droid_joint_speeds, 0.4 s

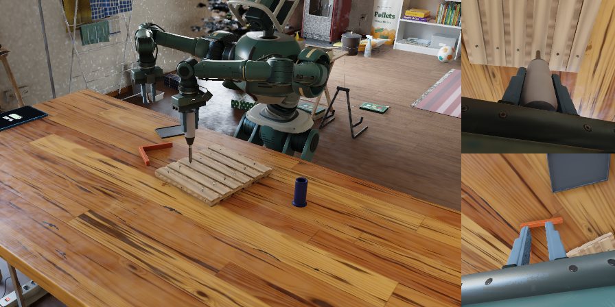R joints 116 69 -105 117 -77 94 -14, 386 -301 944, 0 1 -100, -88 47 1, 23. L joints 106 7 -99 81 -73 86 -33, 460 -31 928, 0 1 -100, 97 -25 0, 37. Torso joints 295. Base. Camera 1589 964 1592, -72 -52 -45, -59 80 2

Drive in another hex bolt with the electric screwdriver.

[0.00, 0.00, 0.00, 0.00, 0.00, 0.00, 0.00, 0.79, 0.01, -0.01, 0.00, 0.03, 0.00, -0.01, 0.03, 1.00, 0.000, 0.000, 0.000, 0.000]
